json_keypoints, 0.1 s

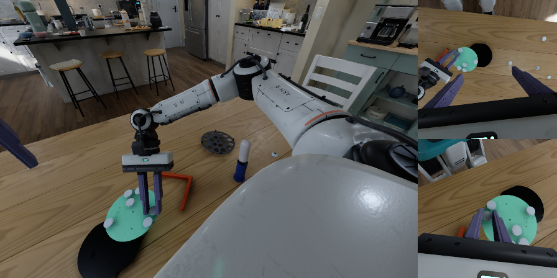R 388 -108 88, -42 41 -81, 74 67 -4, 25. L 435 72 369, 0 0 -100, 0 100 0, 128. Base. Head -48 42. Camera 126 -62 551, 50 -55 -67, -74 -67 0
{"right": {"points": [438.2, -157.6, 184.4, 370.8, -123.0, 88.7, 404.3, -92.8, 86.7]}, "left": {"points": [434.3, 71.3, 489.5, 434.6, 145.7, 369.7, 434.7, -2.3, 369.2]}, "base": [0.0, 0.0, 0.000], "head": [-0.839, 0.734]}

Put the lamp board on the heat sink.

{"right": {"points": [437.9, -137.1, 172.5, 378.3, -93.0, 77.6, 392.4, -78.9, 77.4]}, "left": {"points": [434.4, 71.4, 489.4, 434.7, 145.8, 369.6, 434.8, -2.2, 369.2]}, "base": [0.1, 0.0, 0.000], "head": [-0.837, 0.734]}
